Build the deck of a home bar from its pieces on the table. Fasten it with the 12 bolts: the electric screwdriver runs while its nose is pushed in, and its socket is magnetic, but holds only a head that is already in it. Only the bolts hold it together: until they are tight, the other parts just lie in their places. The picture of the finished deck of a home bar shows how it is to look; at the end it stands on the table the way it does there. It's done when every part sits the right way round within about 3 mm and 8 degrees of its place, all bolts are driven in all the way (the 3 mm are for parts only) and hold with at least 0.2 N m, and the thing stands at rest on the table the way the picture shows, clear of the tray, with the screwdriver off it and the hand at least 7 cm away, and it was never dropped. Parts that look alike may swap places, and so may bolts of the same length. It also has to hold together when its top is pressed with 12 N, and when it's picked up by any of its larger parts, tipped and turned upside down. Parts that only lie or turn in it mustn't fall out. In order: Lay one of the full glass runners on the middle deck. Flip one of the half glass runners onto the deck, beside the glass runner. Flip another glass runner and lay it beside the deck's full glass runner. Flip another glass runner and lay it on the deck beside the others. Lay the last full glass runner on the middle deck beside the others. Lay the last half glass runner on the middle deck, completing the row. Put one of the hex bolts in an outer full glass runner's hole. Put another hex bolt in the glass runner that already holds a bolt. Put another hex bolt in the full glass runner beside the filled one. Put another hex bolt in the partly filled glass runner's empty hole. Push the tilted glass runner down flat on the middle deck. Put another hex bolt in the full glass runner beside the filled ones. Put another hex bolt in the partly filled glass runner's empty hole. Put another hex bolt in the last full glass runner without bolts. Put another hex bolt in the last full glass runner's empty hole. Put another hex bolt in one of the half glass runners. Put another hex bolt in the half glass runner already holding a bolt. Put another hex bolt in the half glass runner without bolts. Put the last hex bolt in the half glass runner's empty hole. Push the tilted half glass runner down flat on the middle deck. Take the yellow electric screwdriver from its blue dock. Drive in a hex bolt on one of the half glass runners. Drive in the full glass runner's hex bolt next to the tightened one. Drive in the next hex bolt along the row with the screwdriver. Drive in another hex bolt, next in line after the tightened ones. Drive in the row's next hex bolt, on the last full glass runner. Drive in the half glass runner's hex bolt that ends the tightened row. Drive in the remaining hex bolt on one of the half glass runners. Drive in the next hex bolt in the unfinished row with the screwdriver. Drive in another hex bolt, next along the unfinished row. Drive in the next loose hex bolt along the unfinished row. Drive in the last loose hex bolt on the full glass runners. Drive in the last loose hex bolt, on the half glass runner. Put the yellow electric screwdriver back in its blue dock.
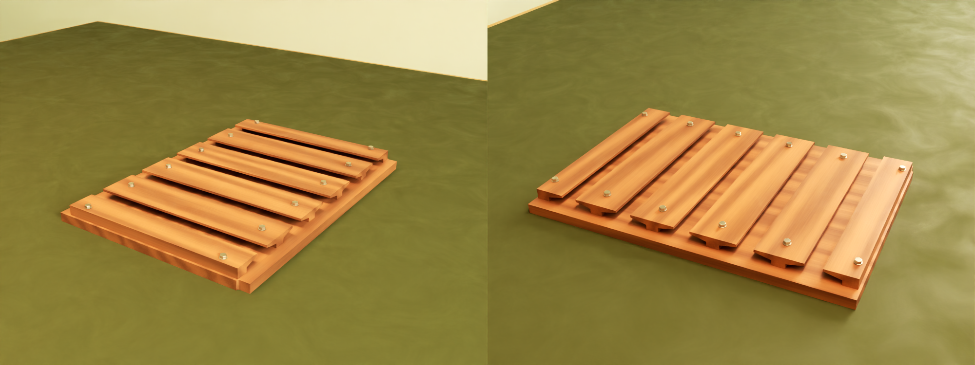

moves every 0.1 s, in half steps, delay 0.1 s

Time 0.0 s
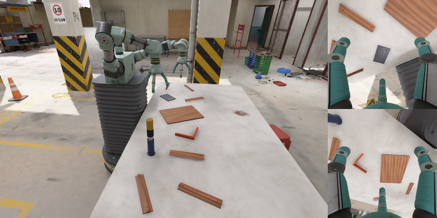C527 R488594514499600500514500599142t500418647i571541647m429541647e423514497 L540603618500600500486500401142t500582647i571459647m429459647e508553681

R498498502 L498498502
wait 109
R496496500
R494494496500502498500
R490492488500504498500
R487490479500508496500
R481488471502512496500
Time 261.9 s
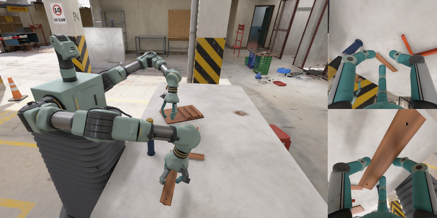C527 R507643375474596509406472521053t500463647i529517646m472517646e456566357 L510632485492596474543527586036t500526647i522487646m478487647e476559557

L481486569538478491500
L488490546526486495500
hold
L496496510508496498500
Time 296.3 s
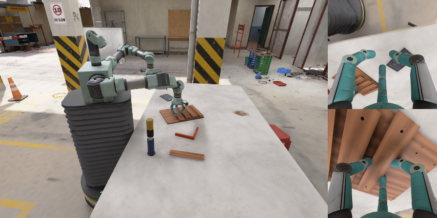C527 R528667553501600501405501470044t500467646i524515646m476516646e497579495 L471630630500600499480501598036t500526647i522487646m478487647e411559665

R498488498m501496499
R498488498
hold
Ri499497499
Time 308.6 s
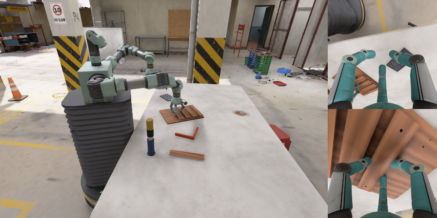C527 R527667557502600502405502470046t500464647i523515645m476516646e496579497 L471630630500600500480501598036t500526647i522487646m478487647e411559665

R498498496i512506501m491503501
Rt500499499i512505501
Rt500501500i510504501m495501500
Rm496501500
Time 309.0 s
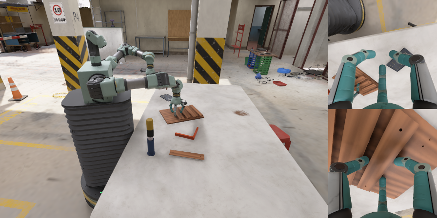C527 R527667557502600502405502470062t500459646i533520646m468519646e496579497 L471630630500600499480501598036t500526647i522487646m478487647e411559665

R498498494i505502501m498501500
R500496488
R503496480i503501501
R505496470i502500501
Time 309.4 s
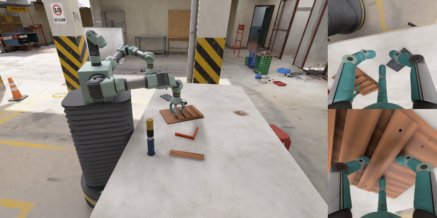C527 R527666556502600502404502470067t500459646i537521646m465520646e497579497 L471630630500600499480501598036t500526647i522487646m478487647e411559665

R507494464i500499501
R510492460i499499501
R510490458t500501500
R510488460i497499500e503488476
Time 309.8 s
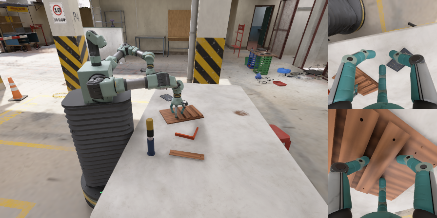C527 R528666552502600502404502471067t500459647i538521647m465520646e497578493 L471630630500600500480501598036t500526647i522487646m478487647e411559665

R505484468
R501480482
R496468498
R492456508
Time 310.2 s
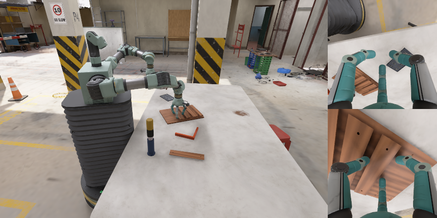C527 R529664547502600502405503470065t500460647i536520647m465520646e498575489 L471630630500600500480501598036t500526647i522487646m478487647e411559665

R491444518
R491436522
R493440520
R493450516
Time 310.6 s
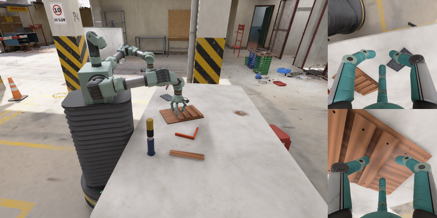C527 R529658549502600502405503470065t500460647i535520647m465520646e497571490 L471630630500600499480501598036t500526647i522487646m478487647e411559665

R494464510
R496478506
hold
hold
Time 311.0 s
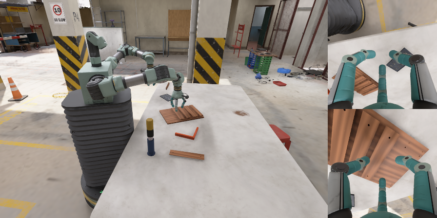C527 R528651551502600502404502470065t500460647i535520647m465520646e496567491 L471630630500600499480501598036t500526647i522487646m478487647e411559665

hold
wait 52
R498496492500502500500
R501496482500508500500
R501498464500518500500t500499500
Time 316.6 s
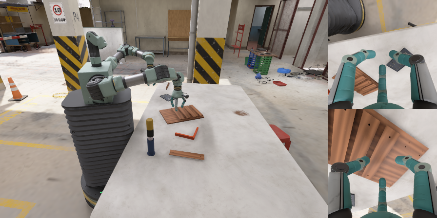C527 R528651551502600502404502471065t500460647i535520647m465520646e496567491 L471630630500600499480501598036t500526647i522487646m478487647e411559665

R502500438500532500500
R503500410500548500500t500498500i501500499m499500500
R504500384500562500500t500499500
R505500366500570502500t500498500i501501499m498501500
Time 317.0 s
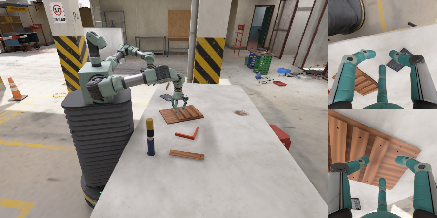C527 R529651542502600502401502487066t500459647i536520647m465520646e497566485 L471630630500600499480501598036t500526647i522487646m478487647e411559665

R503502358500576502500t500499500i501501500m499501500
R504502354500578502500t500498500i501501500m498501500
R502500352500578502500t500499500m499501500
R502500350500578502500t500499500i501501500m499501500
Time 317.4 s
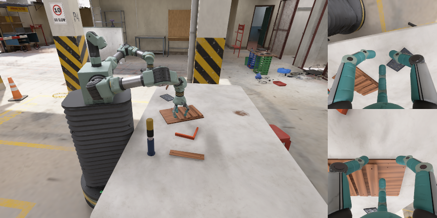C527 R530652521502600501404502526069t500457646i537521646m463521646e497563467 L471630630500600499480501598036t500526647i522487646m478487647e411559665

R506500350500578502500t500499500i501501500e475510379
R508500348500578502500
R508502348500580502500
R506502348500580502500e460522388
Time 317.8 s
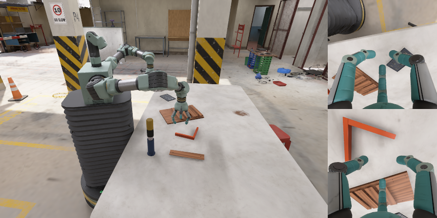C527 R531652499501600500422501563070t500456646i537522646m463522646e493563448 L471630630500600499480501598036t500526647i522487646m478487647e411560665

R506500350500578500500e458530392
R506500352500578502500
R506500352500578502500
R506502352500578502500
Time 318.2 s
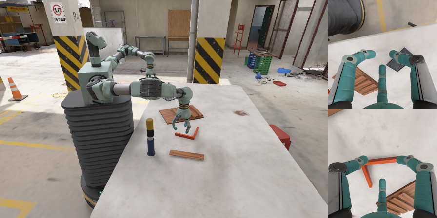C527 R532652476501600500454500589071t500456646i537522646m463522646e487567431 L471630629500600499480501598036t500526647i522487646m478487647e411560665

R506502354500578502500
R505502358500576500500e455532432
R505502368498572500500
R504502384498562500500
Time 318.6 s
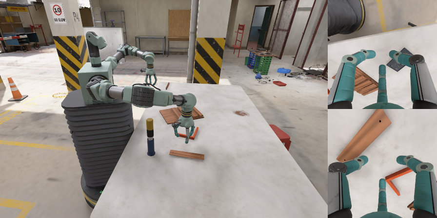C527 R533653454500600500493500600071t500456646i537522646m463522646e479570418 L471630629500600500480500598036t500526647i522487646m478487647e411560665

R503500412500548500500
R502498438500532500500
R499498466
R499498484
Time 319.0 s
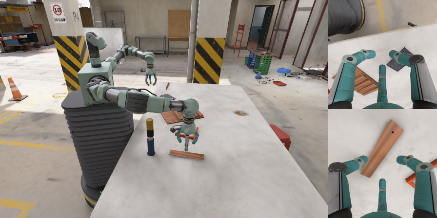C527 R534654441500600500519500598071t500456646i537522646m463522646e473573411 L471630629500600500480500598036t500526647i522487646m478487647e411560665

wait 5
R498496500
hold
hold
R498502500
R498510500500502500500
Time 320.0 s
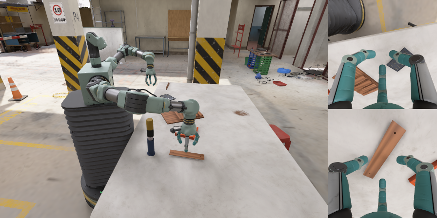C527 R534654439500600500520500598071t500456646i537522646m463522646e473573411 L471630629500600500480500598036t500526647i522487646m478487647e411560665

R500526502
R502544504
R504558504
R504560504500500498500
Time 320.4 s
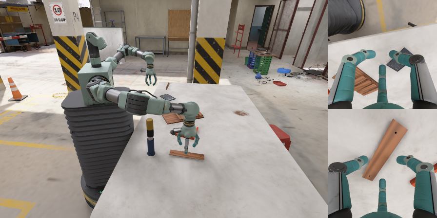C527 R534658440499600500521500598071t500456646i537522646m463522646e474575411 L471630629500600500480500598036t500526647i522487646m478487647e411560665

R502554502
R500542502
R498532500
R498520500
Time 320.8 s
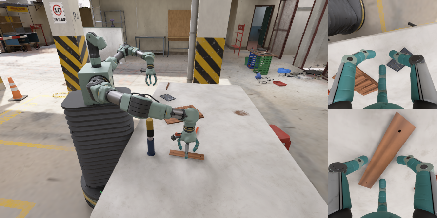C527 R535666440500600500521500598071t500456646i537522646m463522646e476580413 L471630629500600500480500598036t500526647i522487646m478487647e411560665

R498514500
hold
hold
hold
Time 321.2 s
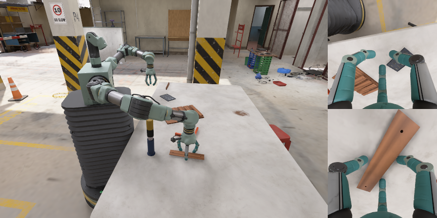C527 R535669440500600500521500598071t500456646i537522646m463522646e476581413 L471630629500600500480500598036t500526647i522487646m478487647e411560665

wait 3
Rt500504500i497498500m503498500
Rt500512500i490494500m510494500
Rt500512500
Rt500511500i490494500m510494500
Rt500502499i499498500m501498500
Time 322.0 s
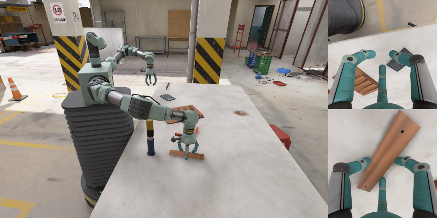C527 R535669440500600500521500598057t500463647i531519647m469519647e476581413 L471630629500600500480500598036t500526647i522487646m478487647e411560665

Rt500505498i498496499m502496499
hold
Rt500510498i496494499m504494499
Rt500509498
Ri497494499m503494499
hold
